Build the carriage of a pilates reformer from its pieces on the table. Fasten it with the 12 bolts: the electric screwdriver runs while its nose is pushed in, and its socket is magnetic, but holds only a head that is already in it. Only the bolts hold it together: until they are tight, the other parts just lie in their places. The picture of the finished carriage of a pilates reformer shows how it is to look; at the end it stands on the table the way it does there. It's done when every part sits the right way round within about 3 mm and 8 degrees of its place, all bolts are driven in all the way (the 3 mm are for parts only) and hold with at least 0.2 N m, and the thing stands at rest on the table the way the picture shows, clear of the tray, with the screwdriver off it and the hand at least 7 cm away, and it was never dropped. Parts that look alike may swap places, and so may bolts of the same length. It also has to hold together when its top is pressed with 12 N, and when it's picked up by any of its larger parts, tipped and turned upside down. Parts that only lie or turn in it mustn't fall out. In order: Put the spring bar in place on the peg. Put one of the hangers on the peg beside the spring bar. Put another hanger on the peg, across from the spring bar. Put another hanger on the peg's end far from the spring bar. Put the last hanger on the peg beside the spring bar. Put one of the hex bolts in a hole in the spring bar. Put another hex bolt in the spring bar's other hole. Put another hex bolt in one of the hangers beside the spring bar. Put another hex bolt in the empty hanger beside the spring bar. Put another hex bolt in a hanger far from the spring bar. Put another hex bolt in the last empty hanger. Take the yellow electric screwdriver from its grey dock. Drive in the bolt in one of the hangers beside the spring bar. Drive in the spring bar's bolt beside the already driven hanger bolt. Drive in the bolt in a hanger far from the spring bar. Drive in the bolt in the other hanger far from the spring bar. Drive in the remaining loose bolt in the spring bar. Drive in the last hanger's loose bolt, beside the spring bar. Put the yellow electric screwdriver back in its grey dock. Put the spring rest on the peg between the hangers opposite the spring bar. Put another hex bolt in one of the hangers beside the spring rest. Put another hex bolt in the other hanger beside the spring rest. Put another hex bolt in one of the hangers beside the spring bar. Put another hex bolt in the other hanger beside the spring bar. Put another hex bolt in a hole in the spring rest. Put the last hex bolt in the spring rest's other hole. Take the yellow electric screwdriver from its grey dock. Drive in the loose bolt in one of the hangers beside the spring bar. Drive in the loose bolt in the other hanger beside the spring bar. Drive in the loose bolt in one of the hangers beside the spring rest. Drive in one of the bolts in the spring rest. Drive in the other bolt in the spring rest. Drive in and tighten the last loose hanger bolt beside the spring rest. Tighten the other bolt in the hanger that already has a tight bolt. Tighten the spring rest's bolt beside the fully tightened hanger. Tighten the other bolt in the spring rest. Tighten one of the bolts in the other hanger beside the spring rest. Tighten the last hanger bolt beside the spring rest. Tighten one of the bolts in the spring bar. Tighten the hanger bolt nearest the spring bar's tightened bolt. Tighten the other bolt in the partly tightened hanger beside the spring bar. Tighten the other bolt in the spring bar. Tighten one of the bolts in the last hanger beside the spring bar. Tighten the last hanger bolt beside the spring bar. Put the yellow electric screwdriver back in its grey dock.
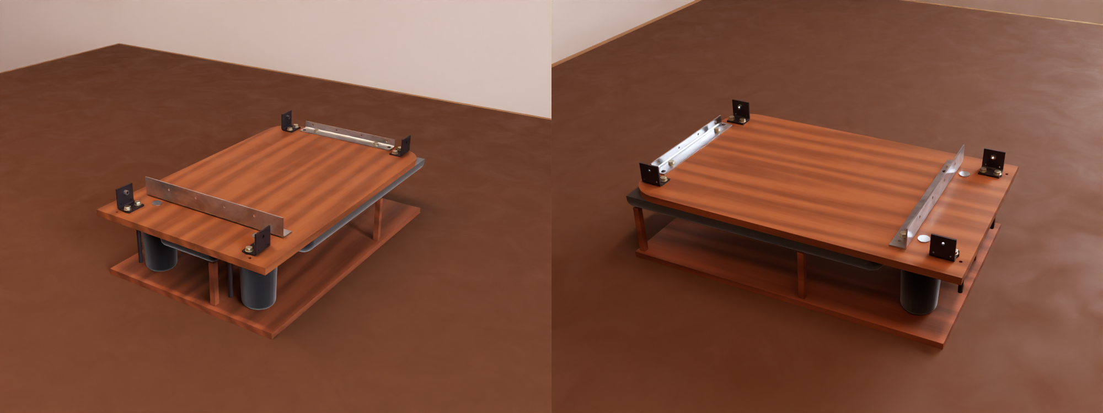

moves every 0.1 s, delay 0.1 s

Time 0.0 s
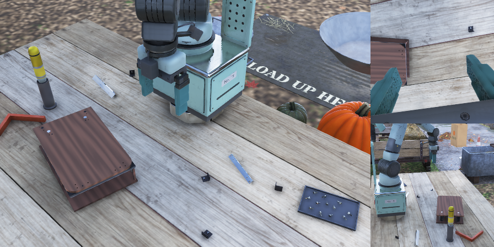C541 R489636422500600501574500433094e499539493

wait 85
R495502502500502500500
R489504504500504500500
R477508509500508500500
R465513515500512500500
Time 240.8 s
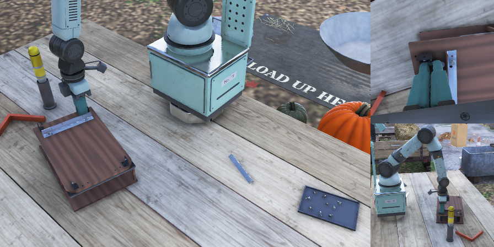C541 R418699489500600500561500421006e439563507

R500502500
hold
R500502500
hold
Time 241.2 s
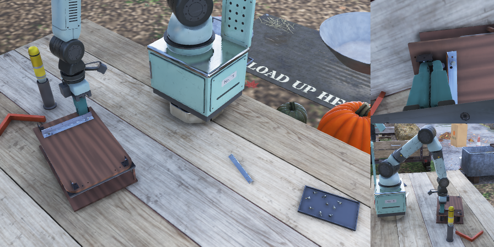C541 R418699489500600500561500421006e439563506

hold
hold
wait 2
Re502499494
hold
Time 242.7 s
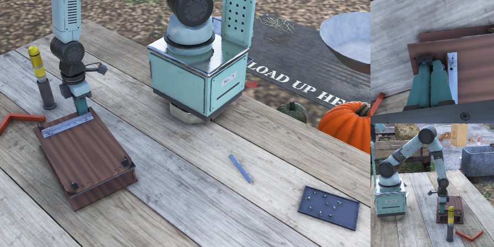C541 R419700489501600500561500421006e439564504

hold
R500500499
R501500500
R500501500
R500501500
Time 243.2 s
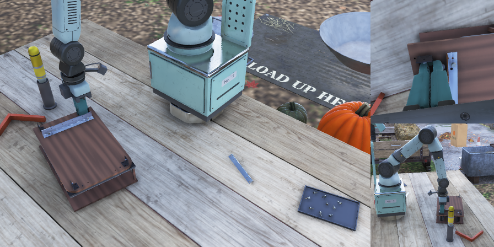C541 R418700489501600500561500421006e439564504

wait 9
R500501500500500500515
R500501500500500500510
hold
hold
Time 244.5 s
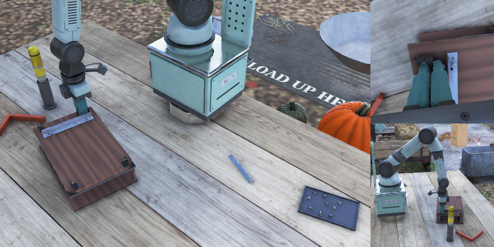C541 R418700489501600500561500421013e439564504

hold
hold
hold
hold
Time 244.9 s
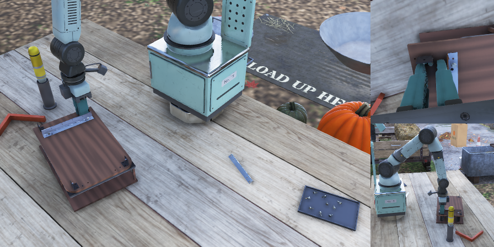C541 R418701489500600500561500421016e439564504

hold
R499498500
R498496500
R495492501
R493489501
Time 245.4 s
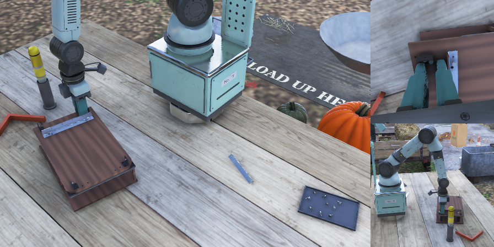C541 R418699489500600500561500421016e439563505

R493489501
R494492501
hold
hold
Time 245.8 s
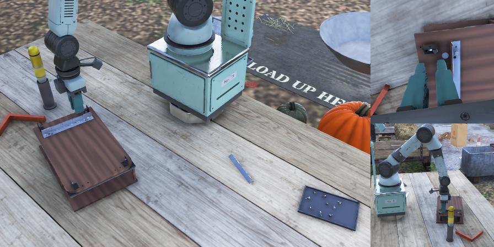C541 R415696489500600500561500421016e441561508

hold
hold
Re503499492
hold
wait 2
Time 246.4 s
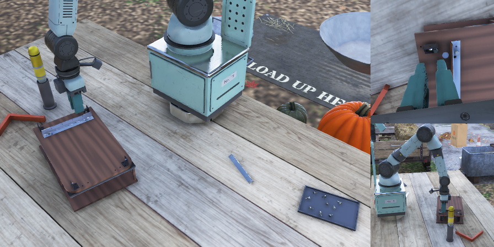C541 R415696489501600500561500421016e441561506

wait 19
R500499499
R501496499
R504493494500501499500
R510492486501502499500
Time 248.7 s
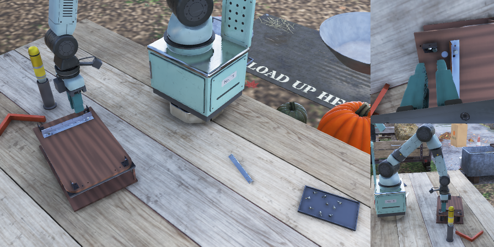C541 R415695489500600500561500421016e442560506

R517492476501502498500
R525493467500503497500
R531495463500504496497
R537496459501504496507
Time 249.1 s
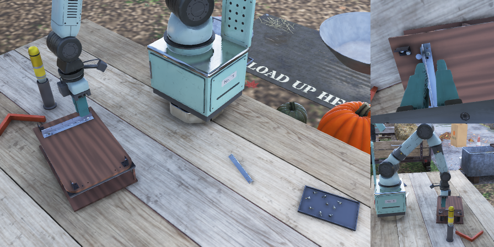C541 R423692479504600501557499418016e446558501

R539496460501504496500
R538496462500504497500
R536496465500505497500
R538496466501505496500
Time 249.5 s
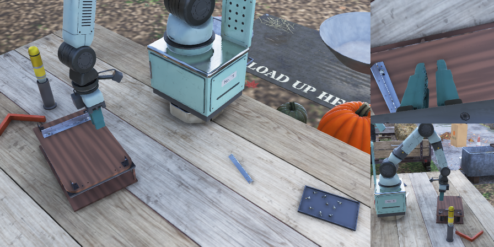C541 R439690463508600502553497415014e454557490

R540497467501504496500
R543498467500504496500
R543499469500504496500
R544501470501504496500
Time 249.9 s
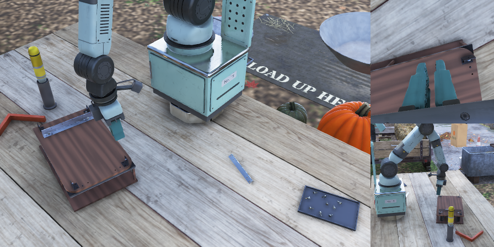C541 R455689450514599502547495412013e462557482

R544504471501504496500
R547506471501504496500
R547506473501504496500
R548506474501504496500
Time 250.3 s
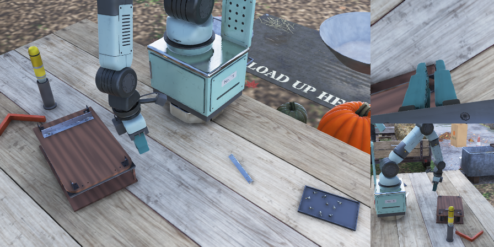C541 R474691438519598503541495409013e470559473

R546507475501505497500
R547508476501505497500
R548509477501504496500
R548509480501504496500e515513483
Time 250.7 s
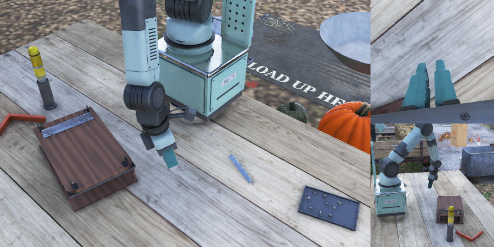C541 R493693428524597504535495406013e479563464

R549509482501504496500
R551509484501504496500
R551510487501504496500
R551510488501504497500
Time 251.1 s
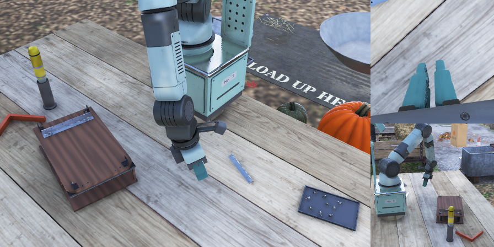C541 R513697421529596504530495405013e486568457

R550510488502504497500
R550509490502504496500
R551510492502504496500
R550511494501504496500
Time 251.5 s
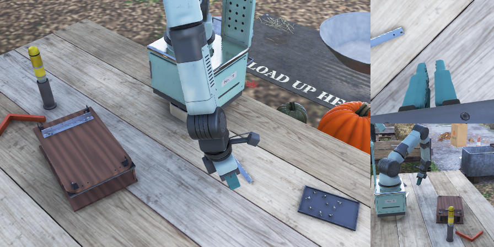C541 R534701416534594505524497403013e497574451

R551513496501504496500
R551513498502504496500
R551512499502504497500
R553511501501504497500
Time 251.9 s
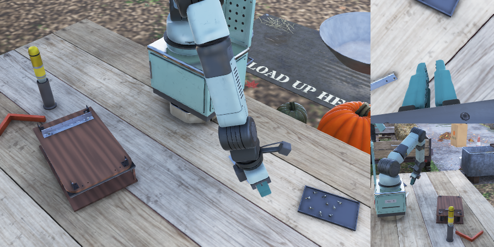C541 R555706415539592506518499402013e507581447

R551512504501504497500
R544512506502504497500
R535511506502503497500
R522509504
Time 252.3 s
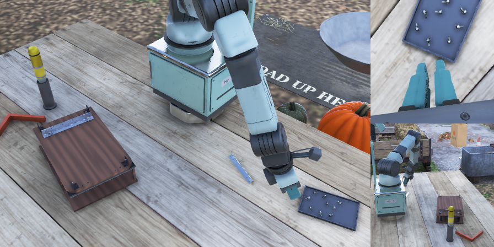C541 R575712417542590506513501401013e519588445

R511507502500501499500
R505503500
hold
hold
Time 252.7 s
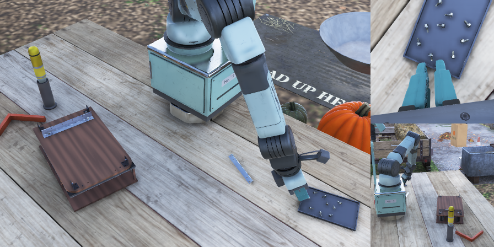C541 R579714418544590506511501401013e522591444

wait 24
R501500500
R505501501
R510502501
R515502502
R516503502500501500500
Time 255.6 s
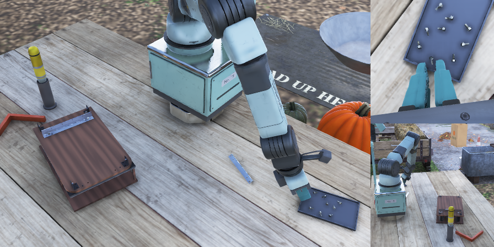C541 R581714418544590506512501401013e524592444

R515505502
R511506501
R506506501
R502505500500501500487
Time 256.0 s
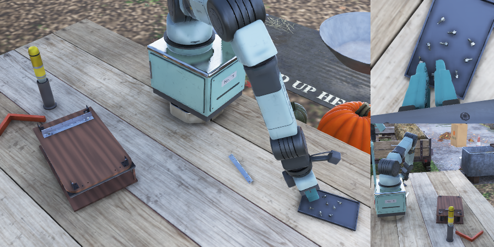C541 R587716419544590506511501401013e528594445

R500503500
R500501500
hold
hold
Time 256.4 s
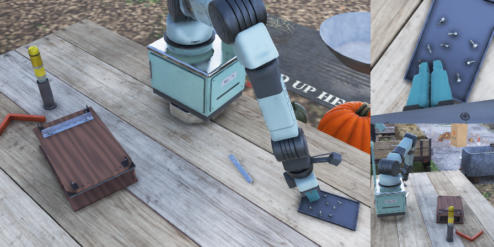C541 R588717419544590505510501401006e529595444

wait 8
R499499500
R499497500
R495493499
R486488498500499500500
R474485497
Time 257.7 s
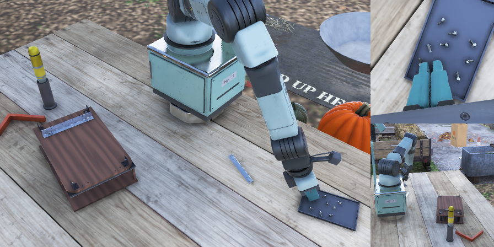C541 R587716419544590505510501400006e528594445

R462485498
R452487499500499500500
R447488500500498500500
R448489502
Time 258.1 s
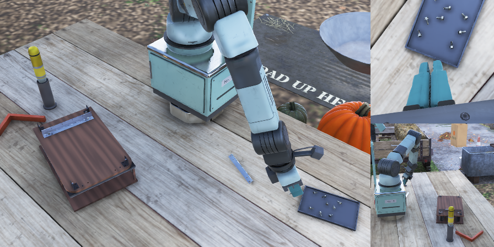C541 R572710418544590505511500401006e516587445

R449490505501498500500
R450490508
R448491509500498500500
R446491509
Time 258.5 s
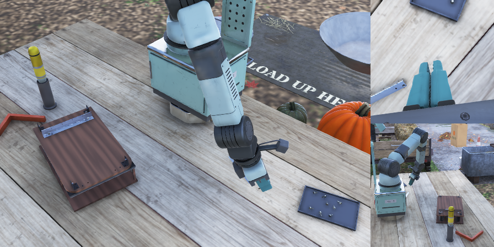C541 R551706419544590507513501401006e500582447

R448492511
R449492513501499500500
R449493515501498500500
R448493516
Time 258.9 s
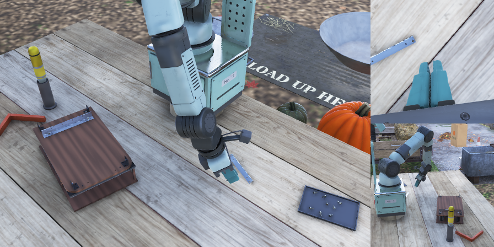C541 R530702424544589507515500401006e484577452

R449494517500498501500
R451494516
R451494517
R451494517501499500500
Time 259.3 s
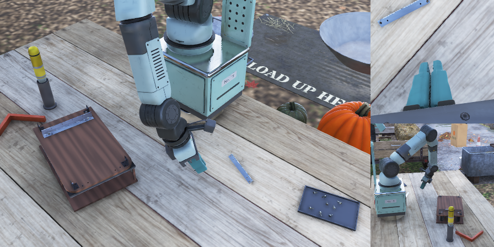C541 R509699430543590508517500402006e472572459

R451495519501498500500
R452496519
R450497520500499500500
R450498520500499500500
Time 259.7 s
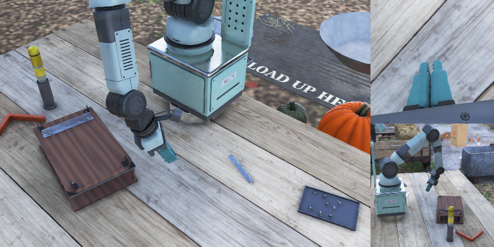C541 R488697438543590509519501402006e461570467

R450498522500498500500
R451498523
R452497523500498500500
R454498523
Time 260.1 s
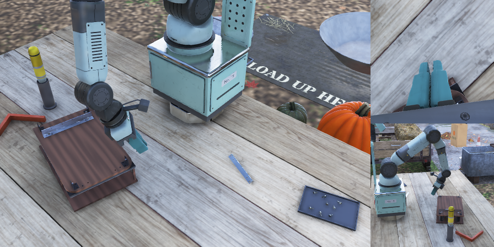C541 R468696447544589509521500402006e452569475

R462501520
R471505516501499500500
R484508509
R493509504
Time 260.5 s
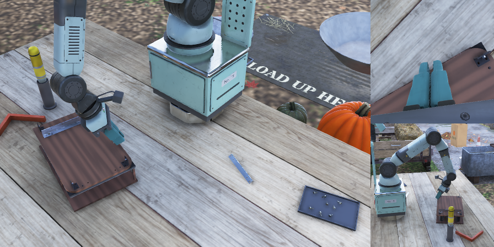C541 R452696455544589510522500403006e445571482

R498507501
R499504500500500501514
R499502499499500501508
R500500500
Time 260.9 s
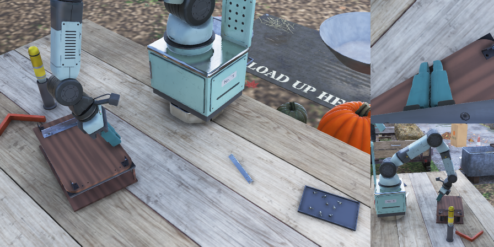C541 R450699456543589511523501403012e444573481

hold
hold
R499499500500500502500
R496499499499500506500
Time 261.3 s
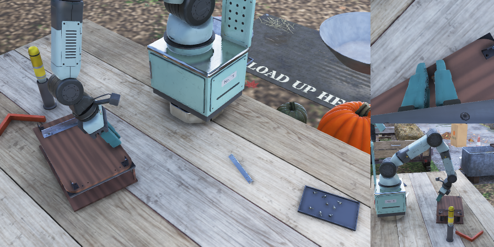C541 R450699456543590510523500403014e444573481

R493499499497500513500
R491500498496500519500
R489500497495500522500
R489501497495500521500
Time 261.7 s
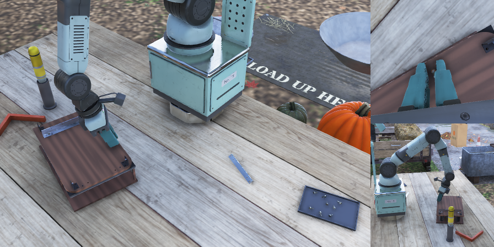C541 R448699455528596507523501403014e450568480

R491501498496500518500
R494501498497500513500
R497501499498500507500
hold
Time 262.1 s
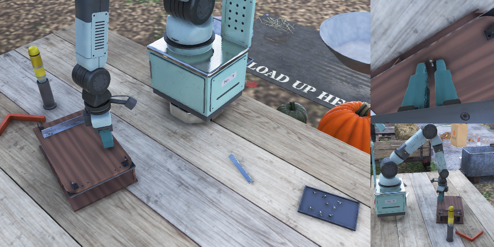C541 R444699454503600501523500403014e460563475

hold
R500501500
hold
hold
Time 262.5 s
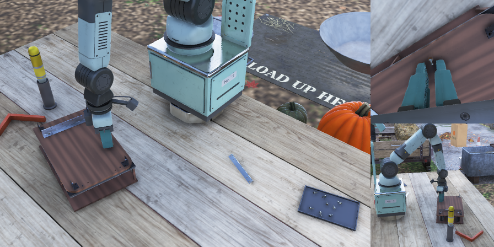C541 R443700454501600500523500403014e461563474

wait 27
R500500500500500503500
R500500500499499506500
R501499500497499512500
R501499500495499518500
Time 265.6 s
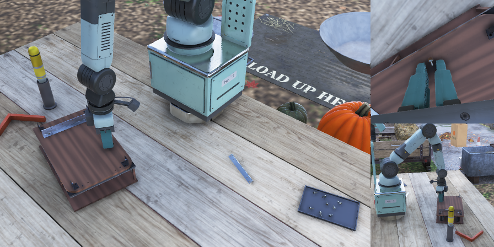C541 R443700454497600500523501403014e463563473

R502498500494498523500
R502498500494498525500
R502497500493499526500
R502497500493499527500
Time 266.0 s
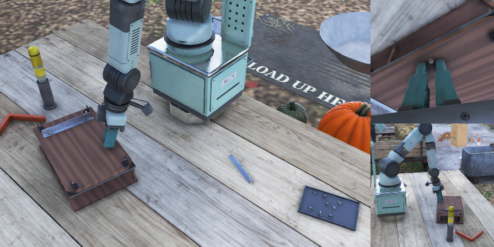C541 R444699454469595492525500403014e483565461

R502497501493500528500
R502497501493500527500
R502497500493500527500
R502498500494500527500
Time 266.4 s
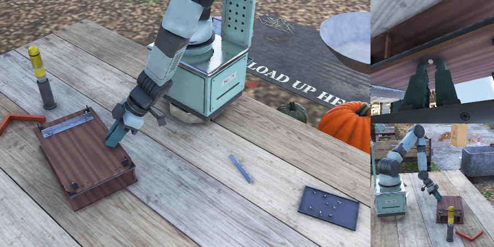C541 R445698454437576483526500403014e512579448

R502498500494500525500
R502499501494500522500
R502500501495500519500
R502500500496500516500
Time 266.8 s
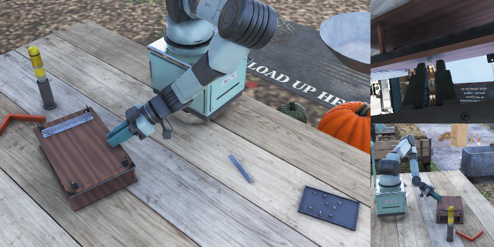C541 R445697455415548477526500403014e537603445

R501500500497500513500
R501502500497500511500
R501502501498500508500
R501501501499500505500
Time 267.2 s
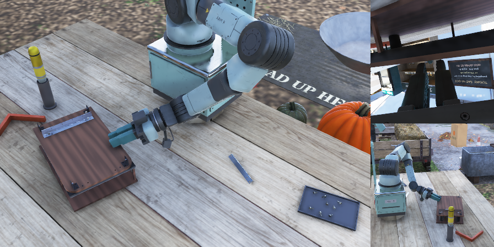C541 R446697454408529475526500403014e548617447

R500500500499500502500
hold
hold
hold
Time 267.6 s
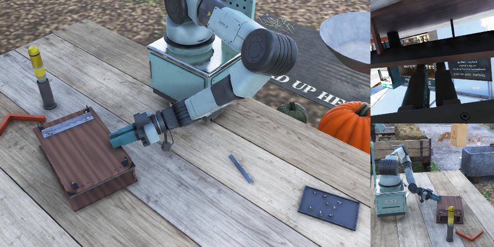C541 R446697455406524475526500403014e550621448

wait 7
R500501500
R500501500500500500486
hold
hold
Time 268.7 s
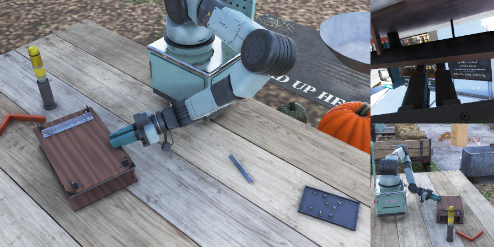C541 R446697455406525475526500403009e549621448

hold
hold
R500499500501500498500
R499497499501500495500
R498495499503500488500
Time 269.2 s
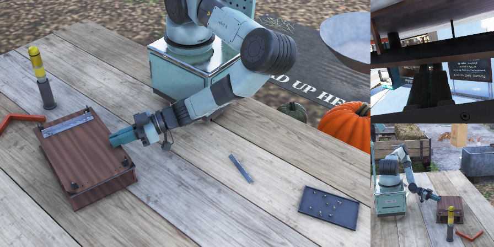C541 R446697455407526475526500403006e549620448

R498495499505500481500
R498496500507500474500
R498497500508500470500
R498497501509500468500
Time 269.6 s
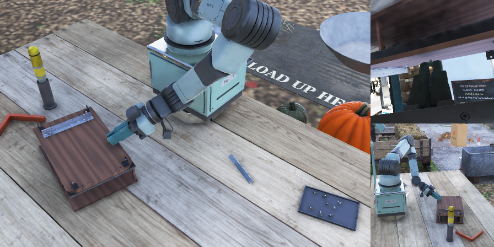C541 R445695454419554478526500403006e537601445

R497497500509500467500
R496497501507502468500
R495496501504505472500
R490495502499512477500
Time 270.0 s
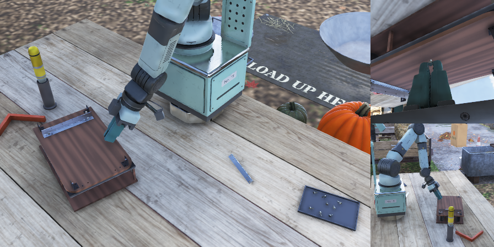C541 R444694455449585487524499403006e505570454

R486494504495520482500
R483495507492527487500
R481495508490531490500
R480496508490532492500
